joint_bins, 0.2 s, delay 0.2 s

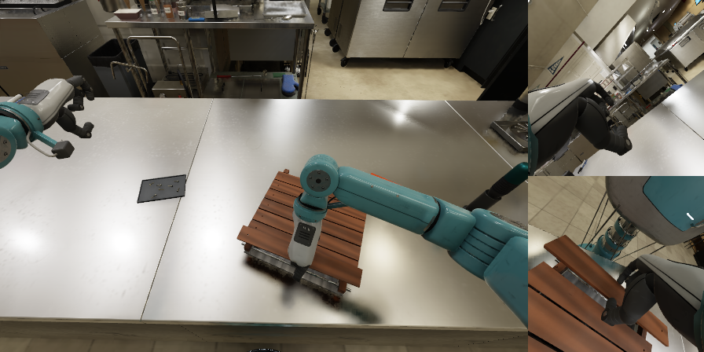R joints 59 26 -70 101 84 -96 -86, 359 -91 75, 15 -8 -99, -90 40 -17, 20, tips 16 22 107, 17 70 108, 6 45 63. L joints 25 42 6 117 31 -56 16, 588 380 314, 64 -1 -77, -77 0 -64, 30, tips 16 -16 107, 16 -78 108, 6 -44 74. Torso joints 297. Base. Head 0 48. Camera 151 0 591, 67 0 -74, 0 -100 0

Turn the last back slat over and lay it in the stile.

128 128 128 128 128 128 128 13 128 128 128 128 128 128 128 128 128 128 128 128 128 128 128 128 79 128 128 128 128 128 128 128 128 128 128 128 128 128 128 128
